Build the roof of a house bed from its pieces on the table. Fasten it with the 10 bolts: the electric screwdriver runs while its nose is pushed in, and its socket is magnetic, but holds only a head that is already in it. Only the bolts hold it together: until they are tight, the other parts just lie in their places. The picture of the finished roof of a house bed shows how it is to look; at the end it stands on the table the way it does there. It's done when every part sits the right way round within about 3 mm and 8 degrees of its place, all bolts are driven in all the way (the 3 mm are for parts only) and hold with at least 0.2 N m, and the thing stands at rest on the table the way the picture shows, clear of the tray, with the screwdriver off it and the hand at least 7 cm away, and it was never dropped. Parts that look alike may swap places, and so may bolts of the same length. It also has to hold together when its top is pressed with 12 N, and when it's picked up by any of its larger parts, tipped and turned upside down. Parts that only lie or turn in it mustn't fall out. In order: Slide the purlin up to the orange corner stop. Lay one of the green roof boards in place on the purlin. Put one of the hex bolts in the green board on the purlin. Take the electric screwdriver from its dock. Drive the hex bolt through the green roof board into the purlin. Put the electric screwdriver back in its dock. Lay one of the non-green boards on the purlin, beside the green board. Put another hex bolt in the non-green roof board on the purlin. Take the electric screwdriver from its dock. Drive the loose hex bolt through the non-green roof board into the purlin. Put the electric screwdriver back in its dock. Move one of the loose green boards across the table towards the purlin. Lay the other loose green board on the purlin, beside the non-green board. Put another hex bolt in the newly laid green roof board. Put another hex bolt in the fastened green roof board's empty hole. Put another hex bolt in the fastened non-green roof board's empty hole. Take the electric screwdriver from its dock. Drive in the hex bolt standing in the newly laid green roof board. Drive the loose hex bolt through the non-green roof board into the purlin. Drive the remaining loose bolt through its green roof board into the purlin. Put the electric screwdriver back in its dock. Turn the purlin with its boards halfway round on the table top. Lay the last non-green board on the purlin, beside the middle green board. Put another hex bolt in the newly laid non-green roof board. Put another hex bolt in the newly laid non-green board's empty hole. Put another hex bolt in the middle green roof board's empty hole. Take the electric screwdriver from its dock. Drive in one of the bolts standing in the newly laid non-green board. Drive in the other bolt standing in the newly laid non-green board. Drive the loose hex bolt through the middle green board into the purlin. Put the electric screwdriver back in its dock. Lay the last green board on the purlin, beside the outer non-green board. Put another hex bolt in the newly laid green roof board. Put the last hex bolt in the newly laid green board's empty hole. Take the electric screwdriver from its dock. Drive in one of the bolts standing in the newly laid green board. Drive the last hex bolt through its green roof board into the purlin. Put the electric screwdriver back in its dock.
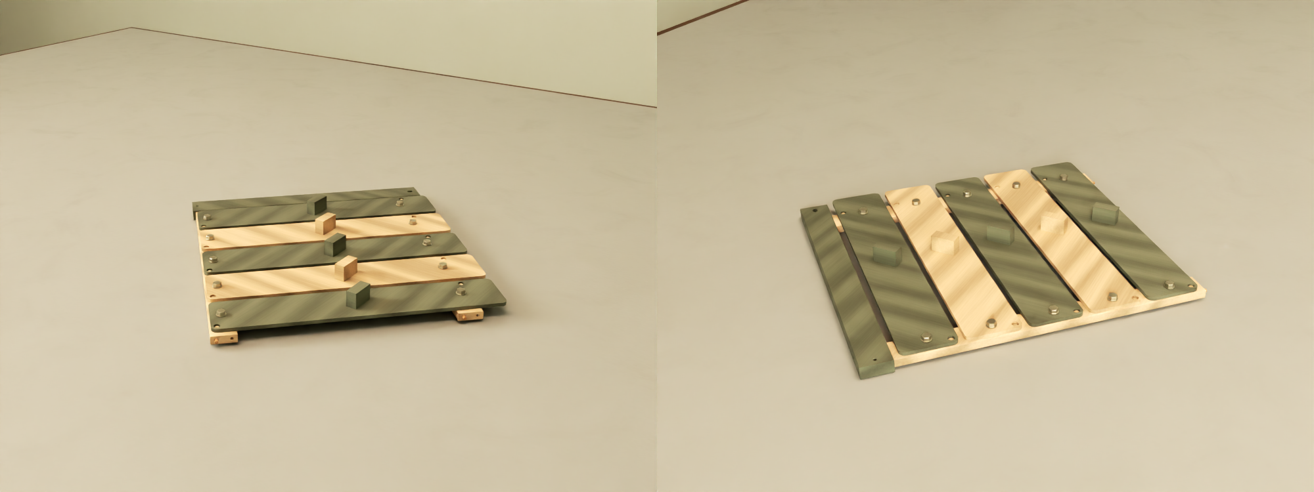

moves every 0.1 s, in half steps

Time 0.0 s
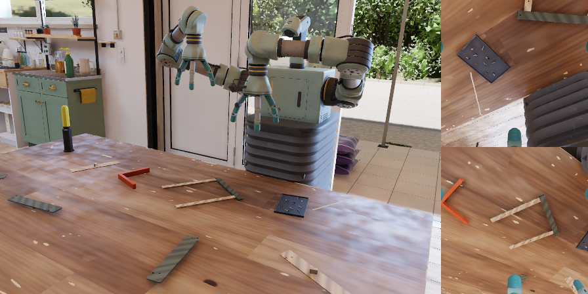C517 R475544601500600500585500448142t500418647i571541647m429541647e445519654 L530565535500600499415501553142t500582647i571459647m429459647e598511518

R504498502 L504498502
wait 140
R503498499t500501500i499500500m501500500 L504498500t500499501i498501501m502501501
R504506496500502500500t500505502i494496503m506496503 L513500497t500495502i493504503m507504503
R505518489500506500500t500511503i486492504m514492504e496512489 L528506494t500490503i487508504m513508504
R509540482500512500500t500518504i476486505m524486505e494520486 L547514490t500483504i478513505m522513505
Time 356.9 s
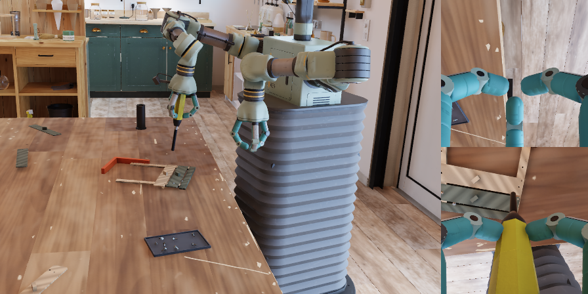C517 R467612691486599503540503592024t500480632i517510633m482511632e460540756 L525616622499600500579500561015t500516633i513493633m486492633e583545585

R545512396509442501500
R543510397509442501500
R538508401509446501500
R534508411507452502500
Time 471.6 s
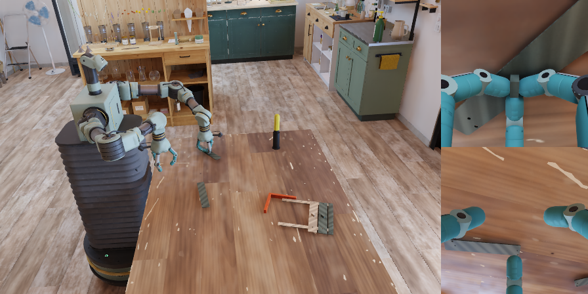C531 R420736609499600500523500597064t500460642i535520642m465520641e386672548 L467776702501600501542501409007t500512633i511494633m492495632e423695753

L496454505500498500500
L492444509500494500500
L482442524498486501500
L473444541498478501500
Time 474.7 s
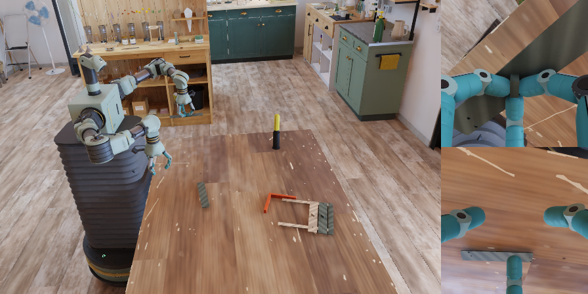C531 R412735599499600500532500595064t500460642i535520642m465520641e376672542 L437736742500600500599500483007t500512633i511494633m492495632e395674801

B496489437
B495488430
B495487427
B495487427
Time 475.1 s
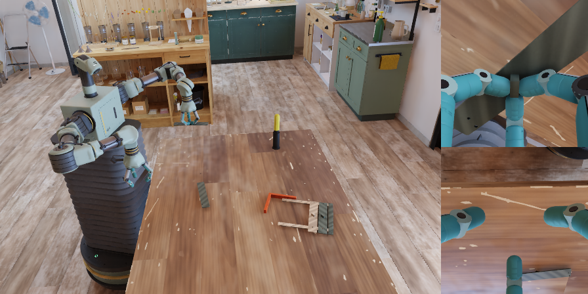C531 R392736577499600500551500586064t500460642i535520642m465520641e345672530 L445736712500600501593500463007t500512633i511494633m492495632e416674780

B495488430
B496489437
B497491447
B497493459
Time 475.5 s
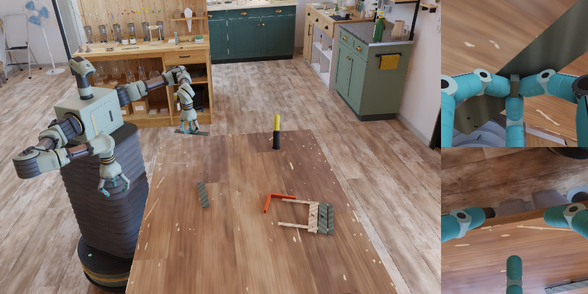C531 R371736562500600501565500576064t500460642i535520642m465520641e315672524 L448735685501600501585500447007t500512633i511494633m492496632e432674757

B498495472
B499498487
B501500491
B503499482
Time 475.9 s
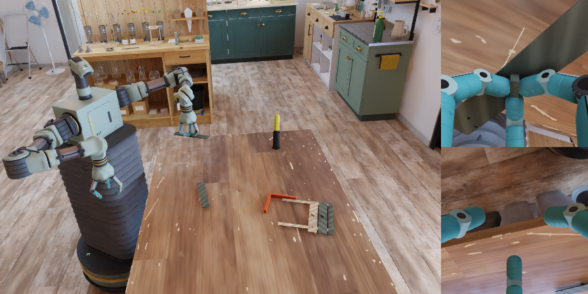C531 R366735560500600500569500573064t500460642i535520642m465520641e306672524 L448735679501600500582500443007t500512633i511494633m492496632e436674749

B506498466
B508497453
B509496442
B510495433
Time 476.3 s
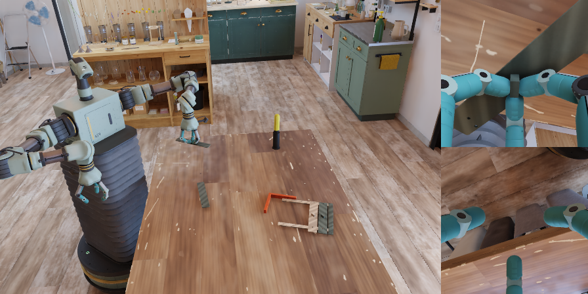C531 R352736551499600500579500562064t500460642i535520642m465520641e290672524 L451736657501600500573500431007t500512633i511494633m492496632e447674731

B511495427
B512495426
Li498502499m501500499 B512495428
B511495433
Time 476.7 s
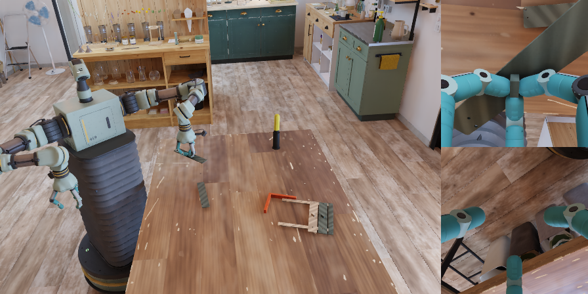C531 R329736542500600500590500543064t500460642i535520642m465520641e263672530 L449736624501600500556500417007t500512633i511494633m492495632e461674698

B509496440
B507497451
B505498464
Lm499500500 B503499479
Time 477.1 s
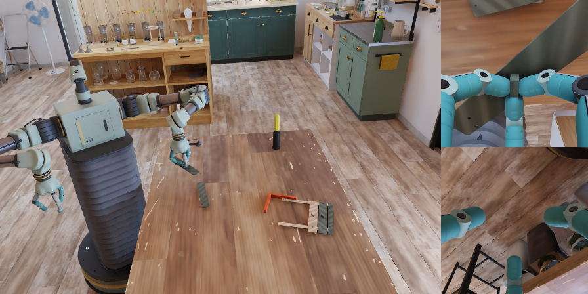C531 R315736540500600501595500532064t500460642i535520642m465520641e245672537 L444735606501600500546500411007t500512633i511494633m492495632e467674673

hold
hold
Lm501500500
hold
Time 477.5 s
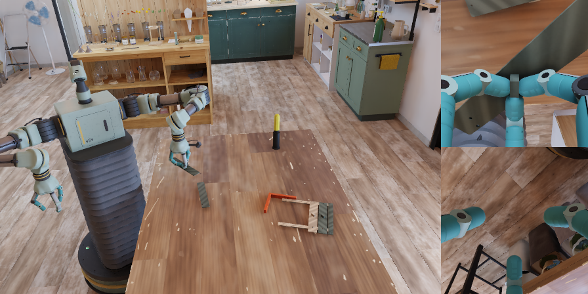C531 R314735540500600500595500531064t500460642i535520642m465520641e244672538 L444736605501600500544500410007t500512633i511494633m492495632e467674671

hold
hold
hold
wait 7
L503500505
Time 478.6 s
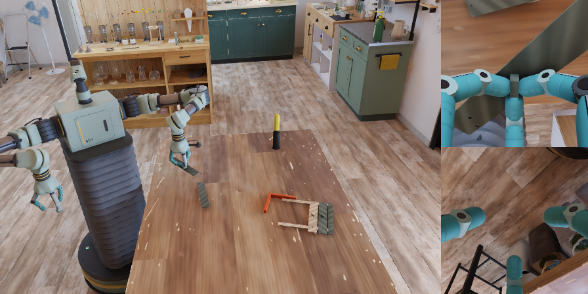C531 R314736540500600501595500531064t500460642i535520642m465520641e244672538 L444736605501600500544500410007t500512633i511494633m492495632e467674671

L513504511
L530512520
L550522531
L569530544
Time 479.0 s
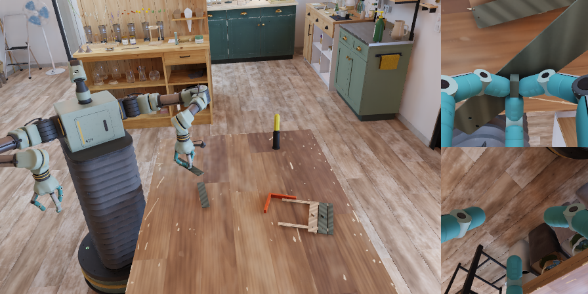C531 R314736540500600501595500531064t500460642i535520642m465520641e244672538 L450739608501600500544500410007t500512633i511494633m492495632e467675676

L582534555
L588538560500502500500
L588538560m500501500
L588540560
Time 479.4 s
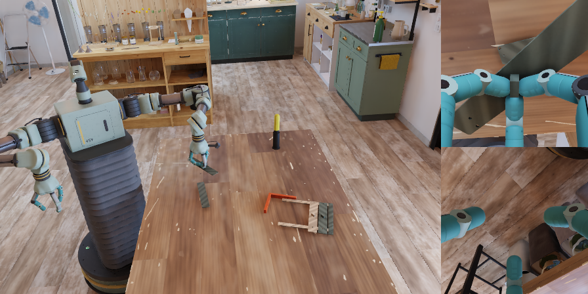C531 R314736540500600500595500531064t500460642i535520642m465520641e244672538 L465745618500600500544500410007t500512633i511494633m492495632e467680688

L587540559
L589540560
L588538558
L589536560
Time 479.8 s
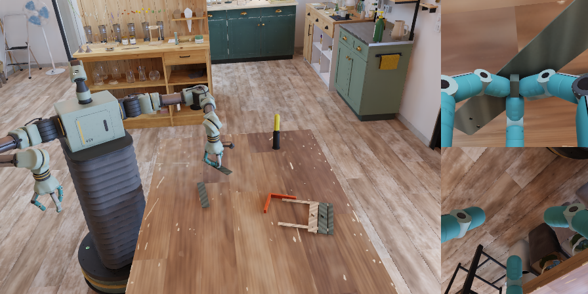C531 R314736540500600500595500531064t500460642i535520642m465520641e244672538 L484754630500600500544500410007t500512633i511494633m492496632e466683697

L589536560
L593536562501502497500
L595538561
L590536557
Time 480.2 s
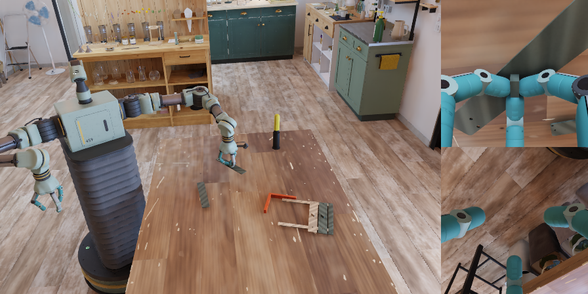C531 R314736540500600500595500531064t500460642i535520642m465520641e244672538 L502762642500600501543501410007t500512633i511494633m492496632e465686699

L577534550e504506479
Re503500498 L561526541
L540514530e503504482
Re502510499 L523510519
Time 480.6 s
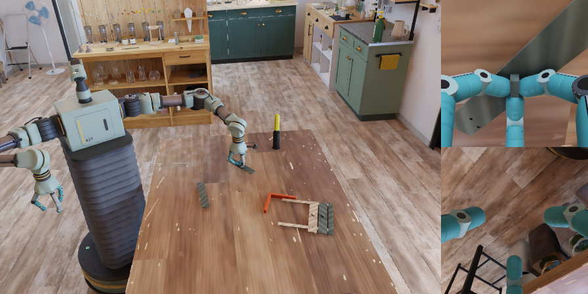C531 R314736540499600501595500531064t500460642i535520642m465520641e244672537 L513767649500600501543501410007t500512633i510494633m492496632e465688697

Le502496492
Li499502499
L497492499
hold
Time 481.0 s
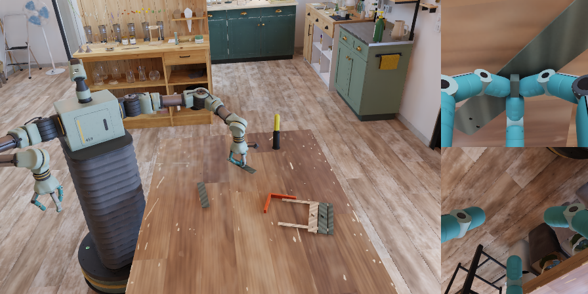C531 R314735540500600500595500531064t500460642i535520642m465520641e244672537 L514767649501600501543500410007t500512633i511494633m492496632e466688697

hold
hold
L498498501
L497504499
L496514500
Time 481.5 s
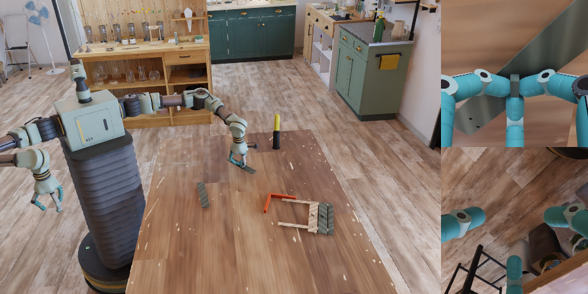C531 R314736540500600500595500531064t500460642i535520642m465520641e244672537 L514768649501600501543500410007t500512633i511494633m492496632e466688696

L496526500501502502500
L496534500
L496534500
L497528502
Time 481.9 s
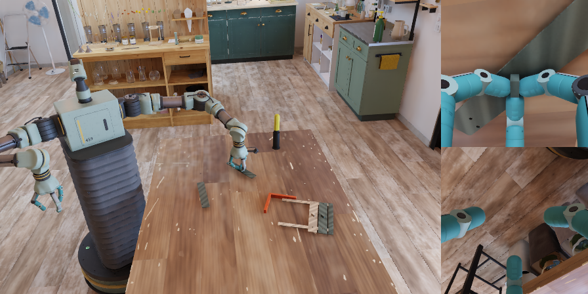C531 R314736540500600500595500531064t500460642i535520642m465520641e244672537 L513775649500600501542501409007t500512633i511494633m492496632e466690694

L497516502
L498506501
hold
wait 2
Lm501500499
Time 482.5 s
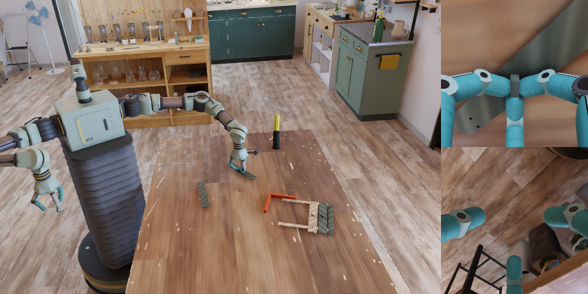C531 R314736540500600500595500531064t500460642i535520642m465520641e244672537 L513777649500600501542501409007t500512633i511494633m492496632e466691694

hold
hold
L496498500
L496500500
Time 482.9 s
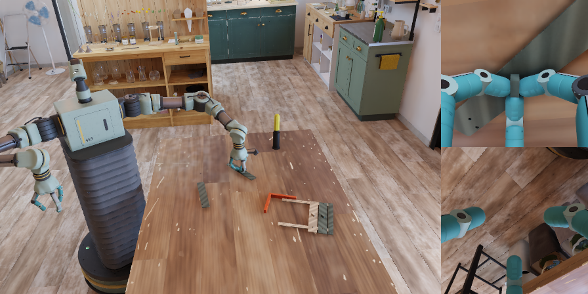C531 R314736540500600500595500531064t500460642i535520642m465520641e244672537 L513777649500600501542501409006t500512633i511494633m492496632e466691694

L497502502
L498502501
L498502501
L497502499
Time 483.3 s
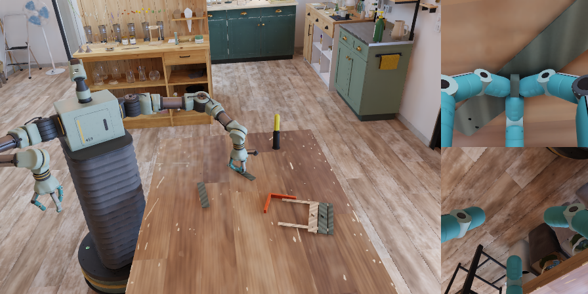C531 R314736540500600500595500531064t500460642i535520642m465520641e244672537 L513778649500600501542501409006t500512633i511494633m492496632e466692693

L497502499
L497502499
L497502499
L498496501
hold
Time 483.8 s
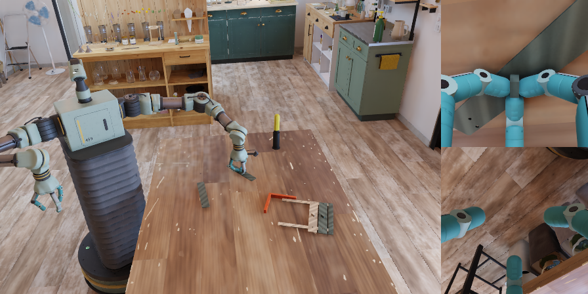C531 R314736540500600500595500531064t500460642i535520642m465520641e244672537 L513779649500600501542501409007t500512633i511494633m492496632e466692693

L498496501
hold
hold
Lm500500501
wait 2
Lt500499499i499501499
Lt500501500i499500500m500500499
Lt500502500i501499500m499499499
Lt500503500i503498500m497498499
Lt500504500i504498500m496498500
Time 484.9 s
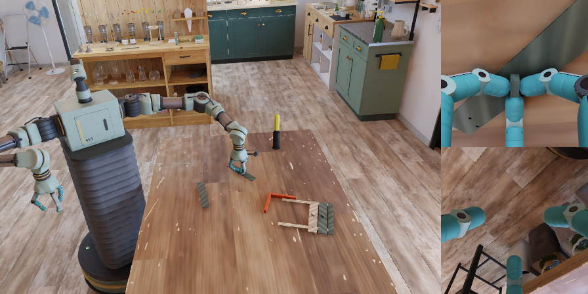C531 R314736540500600500595500531064t500460642i535520642m465520641e244672537 L513779649500600501542501409011t500515633i512493633m490494631e466692693

Lt500505500i505497500m493496501
hold
hold
hold
Lm499499500
